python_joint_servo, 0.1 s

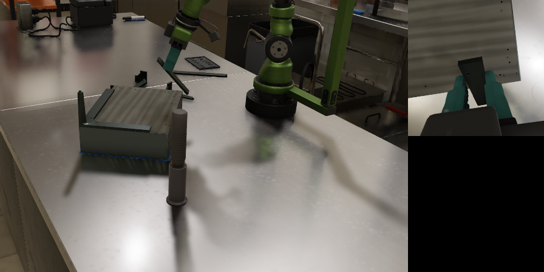R joints 37 1 40 119 -34 55 35, 368 -35 188, 25 -23 -94, -58 -82 4, 25. Camera 977 1098 604, -49 -75 -44, -85 52 5
arm.servo_j([0.646, 0.018, 0.697, 2.084, -0.601, 0.962, 0.611])
arm.gripper.move(0.025)

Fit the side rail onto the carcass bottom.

arm.servo_j([0.716, 0.093, 0.637, 1.994, -0.480, 1.072, 0.335])
arm.gripper.move(0.000)
